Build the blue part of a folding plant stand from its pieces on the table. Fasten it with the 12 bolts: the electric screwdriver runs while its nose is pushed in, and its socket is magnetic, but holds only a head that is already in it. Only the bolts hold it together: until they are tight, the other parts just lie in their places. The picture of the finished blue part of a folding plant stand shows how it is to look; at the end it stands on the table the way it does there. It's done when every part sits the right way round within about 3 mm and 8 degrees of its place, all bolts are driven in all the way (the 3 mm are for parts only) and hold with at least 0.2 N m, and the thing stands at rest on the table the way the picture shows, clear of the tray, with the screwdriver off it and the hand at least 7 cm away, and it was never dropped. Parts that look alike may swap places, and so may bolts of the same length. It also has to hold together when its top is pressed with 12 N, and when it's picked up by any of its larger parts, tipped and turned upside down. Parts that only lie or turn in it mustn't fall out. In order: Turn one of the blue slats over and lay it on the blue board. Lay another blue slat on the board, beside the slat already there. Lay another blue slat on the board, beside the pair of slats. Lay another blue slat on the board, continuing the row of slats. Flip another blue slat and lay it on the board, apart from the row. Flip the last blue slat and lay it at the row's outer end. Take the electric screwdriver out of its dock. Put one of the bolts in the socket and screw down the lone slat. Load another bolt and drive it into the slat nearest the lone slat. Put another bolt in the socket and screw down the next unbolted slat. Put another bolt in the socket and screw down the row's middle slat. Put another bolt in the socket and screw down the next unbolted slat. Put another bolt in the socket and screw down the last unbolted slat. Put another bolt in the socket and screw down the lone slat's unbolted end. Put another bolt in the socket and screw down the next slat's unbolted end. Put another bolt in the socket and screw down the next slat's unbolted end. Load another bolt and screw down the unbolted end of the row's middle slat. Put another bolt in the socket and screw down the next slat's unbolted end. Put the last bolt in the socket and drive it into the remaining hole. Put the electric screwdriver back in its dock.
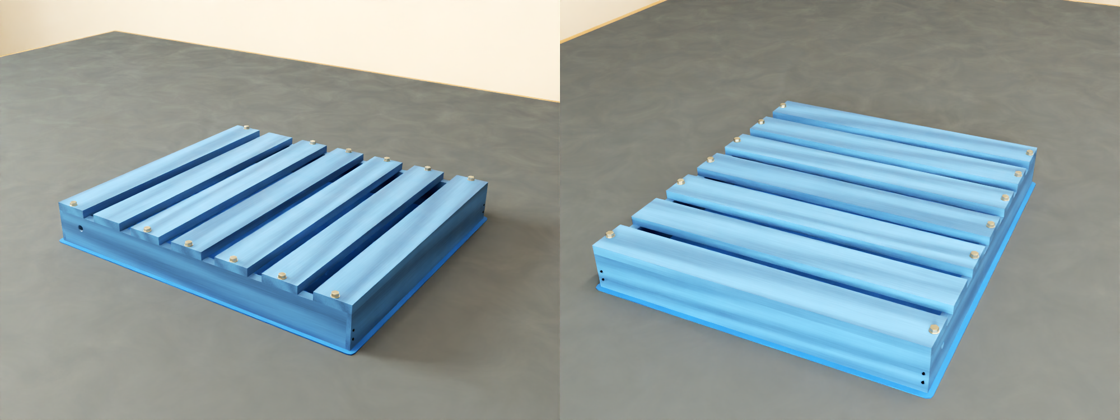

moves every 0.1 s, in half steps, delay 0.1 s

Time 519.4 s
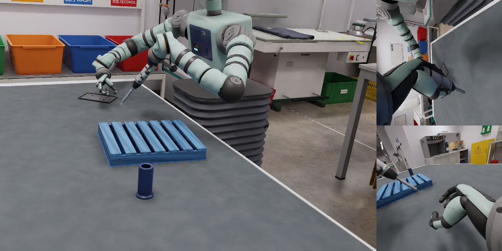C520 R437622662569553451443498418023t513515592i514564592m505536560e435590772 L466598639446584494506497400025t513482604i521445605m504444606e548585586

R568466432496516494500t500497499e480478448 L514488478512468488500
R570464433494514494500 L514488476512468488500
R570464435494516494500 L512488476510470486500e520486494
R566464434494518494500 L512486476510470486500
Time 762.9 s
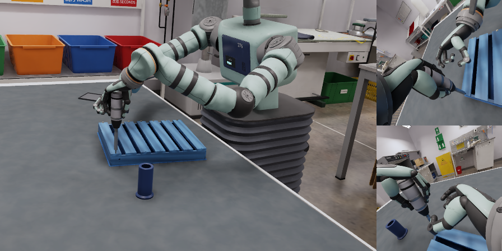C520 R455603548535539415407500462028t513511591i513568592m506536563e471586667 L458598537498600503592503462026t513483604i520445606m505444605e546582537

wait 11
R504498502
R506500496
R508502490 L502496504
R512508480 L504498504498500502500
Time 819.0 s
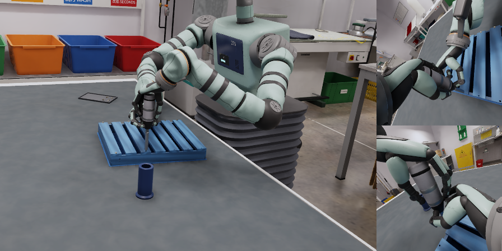C520 R482610543554540426420500440011t514523590i515555592m505538552e474586662 L481600545499600500592501461037t513485605i520436606m506437605e567589536

R500502502 L502506502
L502506502
R502500504
L500504502t500498500i500504500m500502500
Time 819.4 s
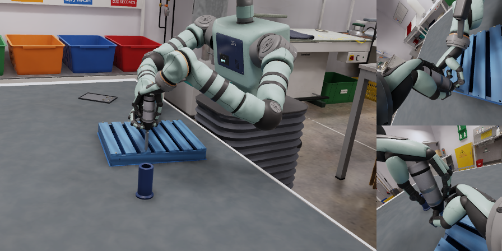C520 R482611543554540426420499440011t514523590i515554591m505538552e474586662 L481601545499600500592501461037t513485605i520436606m506437605e567590536

L500504502t500495500i500506500m500505500
Li500506500
Lt499500500i500507500m500505500
Lt500501500i500502500m500503500
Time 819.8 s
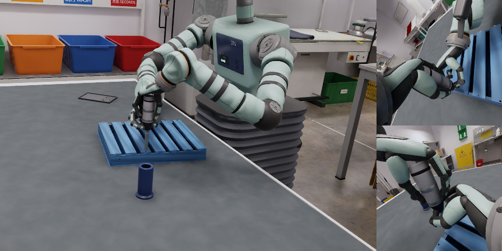C520 R482611543554540426420500440010t515523590i515554591m505538552e474586662 L481601545499600499592501461030t513483605i520441606m506440605e567590536

Lt501490498i499505498m500504498
Lt502479495i499509497m499508497
Lt502472491i498513495m499511495
Lt502474492i498513496m499511496
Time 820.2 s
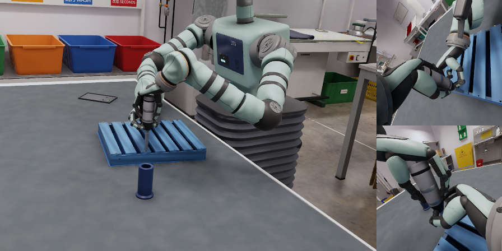C520 R482611543555540426420500440010t515523590i515554591m505538552e474586662 L481601545499600499592501461027t513482604i520443605m505442605e567590536

Li498514496m500512496
hold
L502504502t503474491e494508506
R500498502
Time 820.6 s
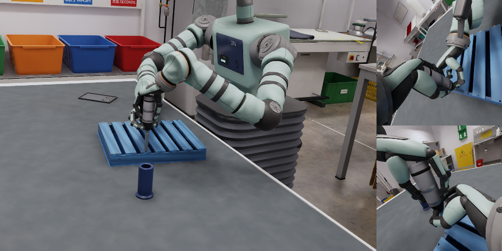C520 R482611543555540426420500440010t514523590i515554591m505538552e474586662 L481601545499600499592501461026t513481604i521443605m506442605e567590537

L500504502
L500504502
hold
R502498504
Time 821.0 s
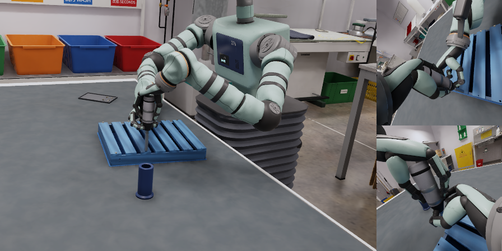C520 R482611543554540426420500440010t514523590i515554591m505538552e474586662 L481601545499600499592501461026t513481604i521443605m506442605e566590537

hold
R500498502 L502504502
hold
R502498504 L500504502
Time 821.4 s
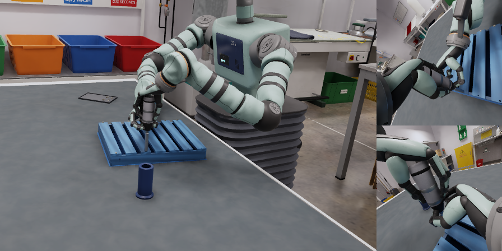C520 R482612543555540426420500440010t514523590i515554591m505538552e474586662 L481602545499600499592501461026t513481604i521443605m506442605e567591537

hold
R500498502 L502504502
L502504502
R502498504
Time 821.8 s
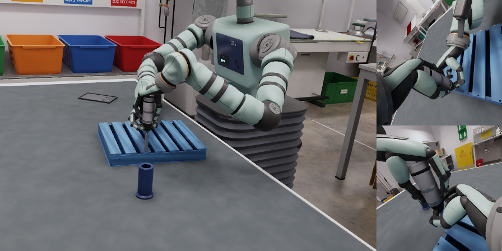C520 R482612543555540426420500440010t514523590i515554591m505538552e474586662 L481602545499600499592501461026t513481604i521443605m506442605e567591537

hold
L500504502
L500504502
R502498502
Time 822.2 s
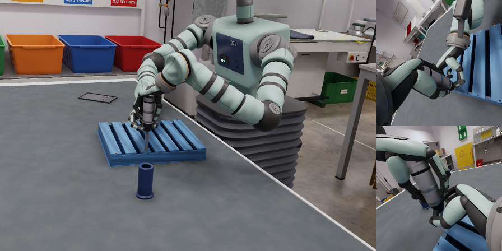C520 R482612543554540426420500440010t514523590i515554591m505538552e474587662 L481602545499600499592501461026t513481604i521443605m506442605e566591537

L502504502
hold
hold
R500498502 L500504502
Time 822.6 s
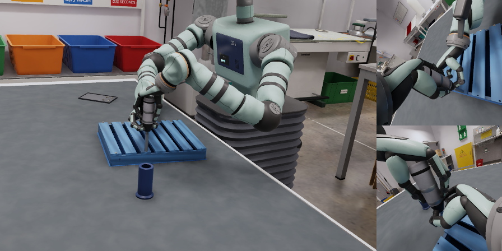C520 R482612543554540426420500440010t514523590i515554591m505538552e474587662 L481602545499600499592501461026t513481604i521443605m506442605e567591537

hold
L502504502
Rt502512495
R500498502 Lt499475492
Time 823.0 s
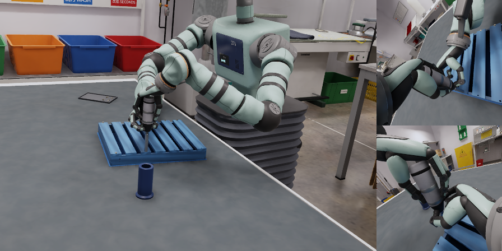C520 R482612543555540426420500440010t514523590i515555592m505538552e474587662 L481602545499600500592501462026t515481604i520443606m505442605e567591537

hold
hold
L500504502
hold
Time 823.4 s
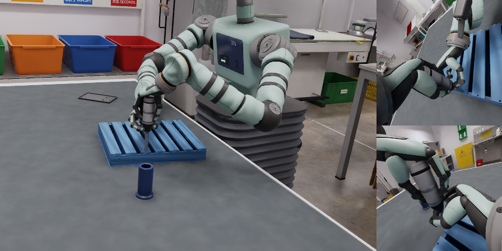C520 R482612543554540426420499440010t514523590i515554592m505538552e474587662 L481602545499600500592501461026t513481604i521443605m505442605e567591537

hold
L502504502
hold
hold
hold
Lt502474491
hold
hold
hold
hold
hold
hold
hold
hold
hold
hold
hold
hold
hold
hold
Lt503474492
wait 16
Ri503485492
hold
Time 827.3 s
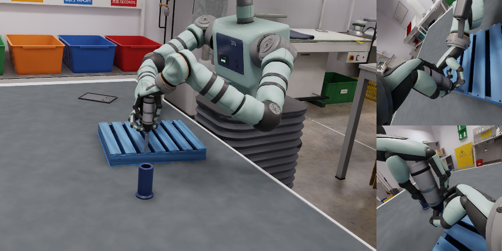C520 R482612543554540426420500440010t515523590i516554592m505538552e474587662 L481602545499600500592501461026t513481605i521443605m506442605e567591537

hold
hold
Ri498485491
Lt502474491
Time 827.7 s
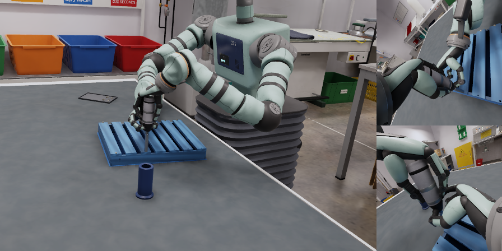C520 R482613543554540426420500441010t516523590i522554592m505538552e474587662 L481602545499600499592501461026t514481605i521443605m505442605e567591537

Rt500512495i496485491
Ri494485491
Rt500513495
hold
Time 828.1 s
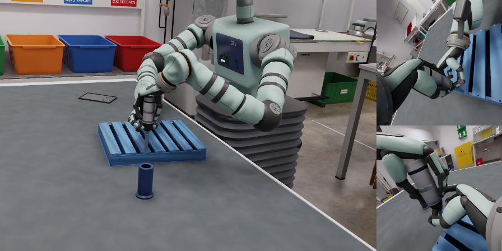C520 R482612543555540426420500441010t515523590i517554592m505538552e474586662 L481602545499600499592501461026t513481604i521443605m506442605e567591537

Ri501485492
hold
hold
hold
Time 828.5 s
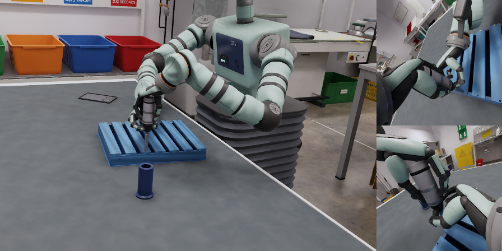C520 R482612543555540426420500440010t515523590i516554592m505538552e474587662 L481602545499600500592501461026t513481604i521443605m506442605e567591537

Lm500512495
hold
hold
Lm499512495
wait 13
Rt503513495
hold
hold
hold
hold
hold
R502494502t502509497i501489495 L500502502i497514495
R502492502t501503499i500496499 L500500502
R502492504t500499500i500501500 L502498502
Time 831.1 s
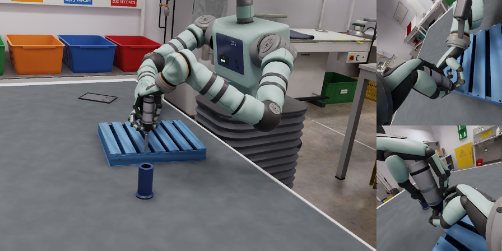C520 R482612543555540426420500440011t515523591i517555592m505538552e474586662 L481602545499600500592501461026t513481604i520443605m506442605e566591537

R498490508t500498500 L502498502
R492488516t500498500i500501499 L502498502
R482484530t500497500i500501499 L504498500500500500500
R476482544502502500500t499494500i499506499m500499502 L504500498504500502500
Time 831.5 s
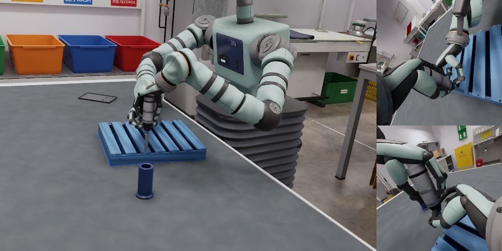C520 R480610546554540426420500441015t515520591i516557592m505538552e471586666 L481601545499600500592501461026t513481604i520443605m506442605e567590537

R472486560508504502500t498490500i498511499m500500505e460486550 L508500492508500506500
R471492574514506504500t498493500i498509500m500500506 L514502486512500510500
R473500584518510504500i498505500m500500505 L516506482518500514500
R475508592522514504500m500500505e465488570 L518506478522500516500
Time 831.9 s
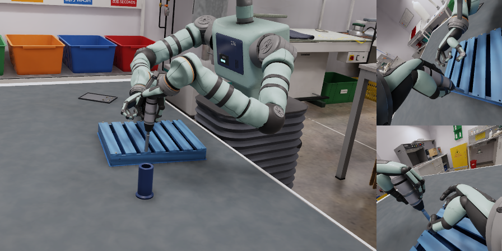C520 R473609562549548427416503446028t513512591i514567592m505537558e463585679 L483602542491599510592512462026t513481604i520443605m506442605e571594538

R477512596526514506500m500499504 L520506476522500516500
R477512596526514506500i499500500 L518508478520500516500
R477512594526514506500m500500501 L516506482518500514500
R475514594528516506500e480470558 L514502484516500510500
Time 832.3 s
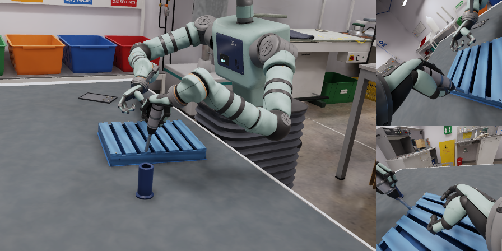C520 R467612583538563432410508457028t513511591i513567591m505536562e457582695 L486602538479594526589529465026t513481604i520443605m506442605e576599540

R475514596528516506500 L510498490510500506500
R475514596528514506500 L506490496504500504500
R475514596528514506500 L506478496e492496496
R477514594528516506500 L506468494i498514496
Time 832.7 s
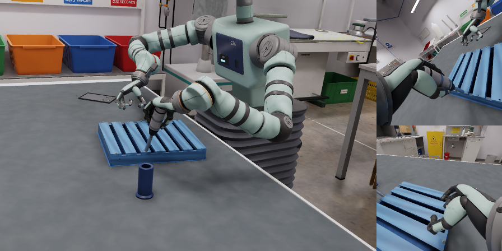C520 R461616604527577443405511470028t513511591i513567591m505537562e454576708 L488601535476592530588534466026t513481604i520443605m506442605e577600541

R475514596528516506500e494468548 L506466492
R475514596528516506500 L506466490
R475516596528516506500 L506472494
R477516596528516506500 L506482496
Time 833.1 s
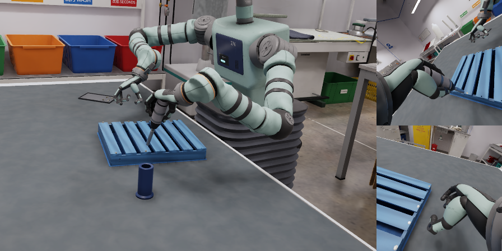C520 R456620625516589456402510484028t513511591i513567591m505537562e454570719 L489595533476592530588534466026t513481604i520443605m506442605e577596538

R477514596528516506500e504470542 L504488500
R477514596528516506500
R477516594528516506500 Lt501474491
R475518594528516506500 L500496502
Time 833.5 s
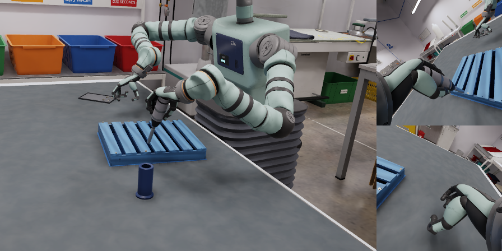C520 R450623646507596473400507498028t513511591i513567591m505537562e455564730 L489594533476592530588534466026t513481604i520443605m506442605e577595538

R473516594528516506500
R475514592526516506500
R477512584524516506500
R479512574522514504500
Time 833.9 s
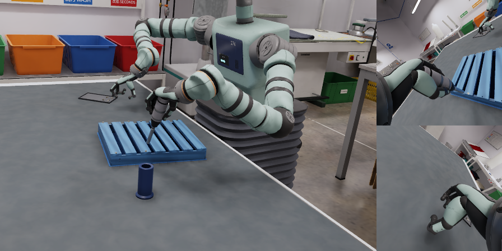C520 R445627666501600491401502511028t513511591i513567591m505537562e458561738 L489594533476592530588534466026t512481604i520443605m506442605e577595538

R486508552516508504500e506488512 Lt503474492
R492504532510504502500
hold
R502500506502502500500
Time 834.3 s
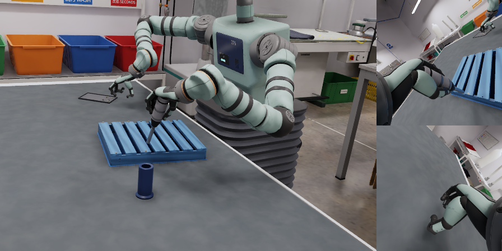C520 R442628674499600499401499515028t513511591i513567591m505537562e459559740 L489594533476592530588534466026t512481605i519443605m506442605e577595538

R502498502
Lt503474491
hold
hold
B500498500
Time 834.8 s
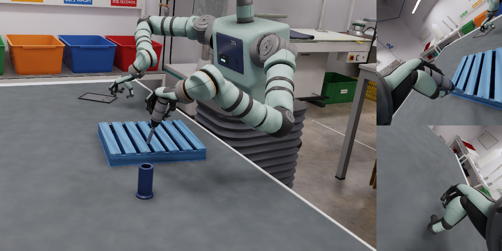C520 R442629674499600500401499515028t513511591i513567591m505537562e459559740 L489594533476592530588534466026t513481604i519443605m506442605e577595538

B500489500
B500475500
B500462500
B499452500
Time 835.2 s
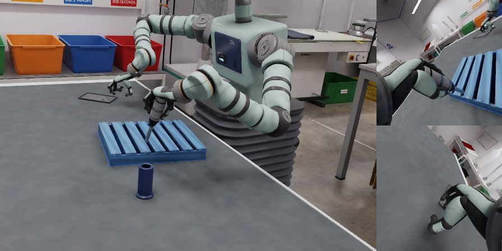C520 R438628682499600500401499515028t513511591i513567591m505537562e455559750 L485595541476592531588534467026t513481604i519443605m506442605e572595547

B499446500
B499447500
B500452500
B500462500
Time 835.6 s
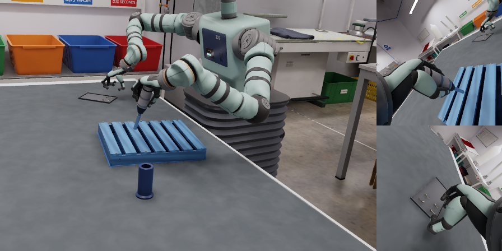C520 R427629704499600499401499515028t513511591i513567591m505537562e444559770 L473594563476592530588534466026t513481604i520443605m506442605e562595567

B500476500
B500490500
hold
hold
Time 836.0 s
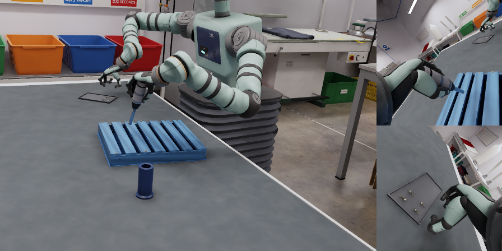C520 R424629709499600500401499515028t513511591i513567591m505537562e441559775 L471594568476592530588534466026t513481604i520443605m506442605e559595573

hold
hold
hold
hold
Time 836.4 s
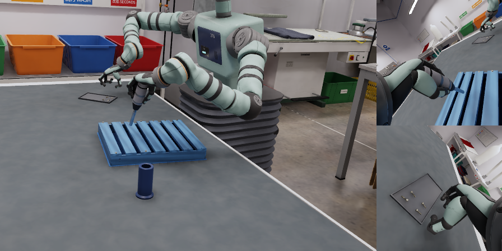C520 R424629709499600500401499515028t513511591i513567591m505537562e441559775 L471594568476592530588534466026t513481604i520443605m506442605e559595573

hold
hold
hold
hold
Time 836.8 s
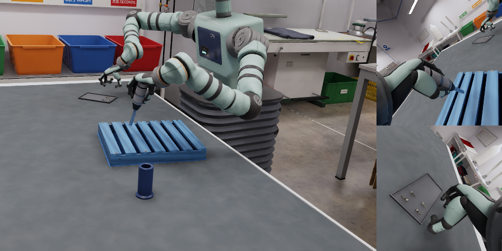C520 R424629708499600500401499515028t513511591i513567591m505537562e441559775 L471594568476592530588534466026t513481604i520443605m506442605e559595573

hold
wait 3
R500498498
R500498496t501506500i501494500
R500498496t501512500i501489500
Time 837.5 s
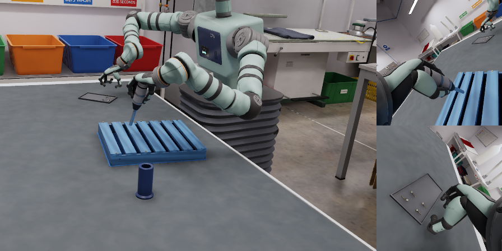C520 R424629708499600500401499515028t513512591i513567592m505537562e441559775 L471594568476592530588534466026t513481604i520443605m506442605e559595573

R500498496t501512500i501488500
R500496496i502488500
R500496498i501494500
Rt501503500i501495500
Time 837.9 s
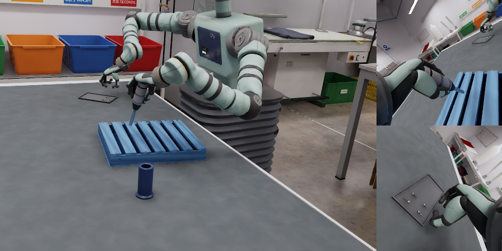C520 R424629707499600500401499515009t514524591i515553592m505537562e440559774 L471594568476592530588534466026t513481604i520443605m506442605e559595573

Rt500505500i500496500
Rt500498499i500497499
Rt500502497i501493497m500500498
Rt501508495i502489494m500500497
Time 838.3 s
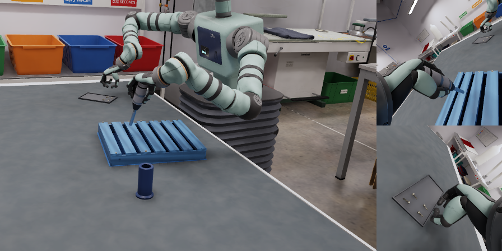C520 R424629707499600500401499515004t514526591i515549591m505537562e440559774 L471594568476592530588534466026t513481604i520443605m506442605e559595573

Rt502512494i503487493
Rt502510495i502492495m500500497
R502502500t499496503i498507504m500500499
R500510498498498500500t499499502m500499503
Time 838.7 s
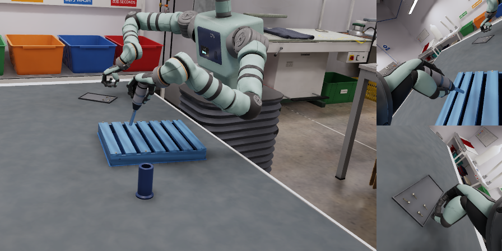C520 R424629707499600500401499515000t515532587i517541588m505537558e440560773 L471594568476592530588534466026t513481604i520443605m506442605e559595573

R498520498t500498503
R496530496 Lt502474491
R496534496t500500501i500501500m500501501
R498530498m500501501
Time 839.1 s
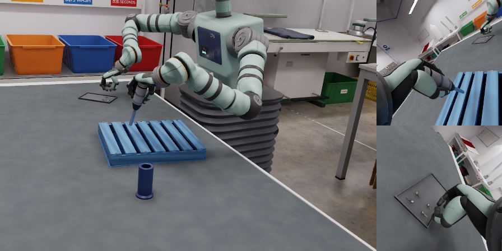C520 R423635706499600499401499515000t515530590i515548592m505536562e440564772 L471594568476592530588534466026t513481604i520443605m506442605e559595573

R500520500
R502512502
R500508502
R500504502
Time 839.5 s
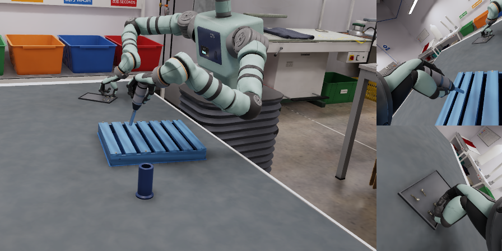C520 R422640705499600499401499515000t515530590i515548591m505537562e440567771 L471594568476592530588534466026t512481604i520443605m506442605e559595573

hold
hold
Ri500500501
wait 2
R502500500
hold
R502502502t500505500i500495500
hold
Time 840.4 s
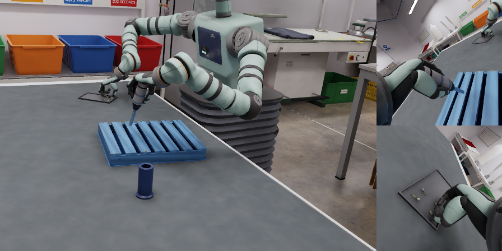C520 R422640705499600499401499515000t515531590i516548591m505537562e440567771 L471594568476592530588534466026t512481604i520443605m506442605e559595573

hold
Rt500499500i500501500 Lt503474491
Rt500501499i500499499m500500498
Rm500500497
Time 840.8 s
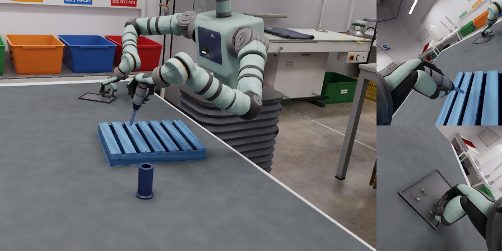C520 R422640705499600499401499515000t515533590i516545591m505537562e440567771 L471594568476592530588534466026t512481604i520443605m506442605e559595573

Ri500498500
Rm500500497
hold
Rm500500498
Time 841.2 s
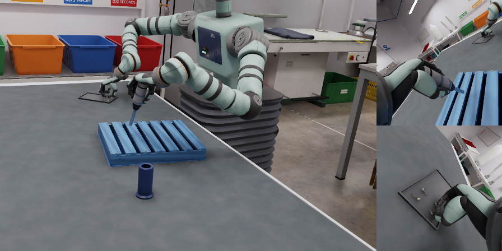C520 R422640705499600499401499515000t515533590i516545591m505537559e440567771 L471594568476592530588534466026t513481604i520443605m506442605e559595573

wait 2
L500494504
R502498502 L496494510502498498500
R502492502 L490494520504494494500
R502484500498500500500 L478494534506488490500
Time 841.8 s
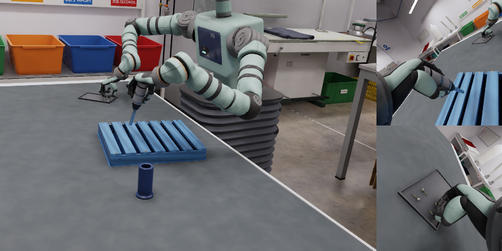C520 R422640705499600499401499515000t515533590i516545591m506537557e440567771 L470594569477592531589533468026t513481604i519443605m506442605e558595573

R502476498496500500500t500502499 L466494548510482486500
R498474496492498500500 L458494558514478482500i499513496
R496474490484498502500 L454494566516476478500e460494504
R494476484476496502500i500498499 L454496568516476478500
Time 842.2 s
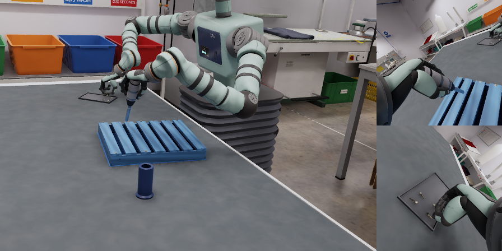C520 R422635704499600494401500514000t515533590i516545592m506537557e441564774 L462594580484592536596523484026t513481604i520443605m506442605e552594573

R492480478472494500500 L452496568514476480500
R492482476468494500500 L452494568516474480500
R492482476466494500500t501502499 L454494566516474478500
R492482474464494502500 L454494566516476478500e440488516
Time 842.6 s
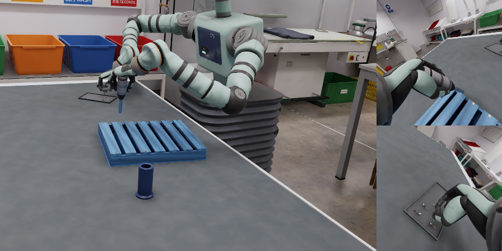C520 R420631698499596472400502510000t514534590i516544591m506537557e444563779 L451594595492589545600507504026t513481604i521443605m506442605e542590574

R492484474464494502500 L454496568516476478500
R492484474464494500500e508502514 L454496566516474478500
R490484474464496500500 L454496564514474480500
R490484474466496502500 L454496564514474480500
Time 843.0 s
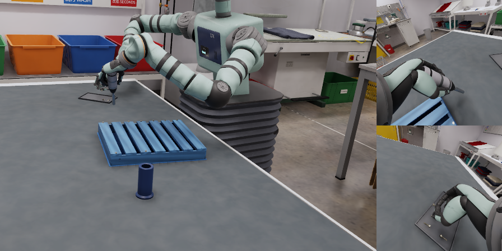C520 R418628691501585448400504505000t515534590i516544591m506537557e446564783 L440594610497584555597488523026t513481604i521443605m506442605e528587578

R492484474464494502500 L454494566516476480500
R492484474464494502500 L456496566516476480500
R492486474466494500500 L456496568516474478500
R494488476470496500500e516546504 L454496566516474478500e438478554
